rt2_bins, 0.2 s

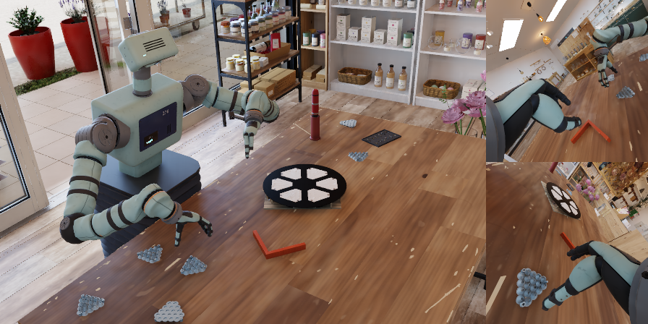R 485 -262 113, 0 1 -100, 44 90 1, 81, tips 13 -10 103, 18 89 104, 3 90 105. L 484 34 254, 13 -42 -90, -56 72 -42, 17, tips 13 -19 104, 13 -60 105, 5 -37 62. Base. Camera 1354 -1093 1007, -54 69 -48, 81 59 -7

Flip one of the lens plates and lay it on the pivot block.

0 126 127 124 128 128 157 0 128 128 128 128 128 128 128 128 128 124 99 118 117 118 105 197 128 128 128 128 128 128 128 128 128 128 128 128
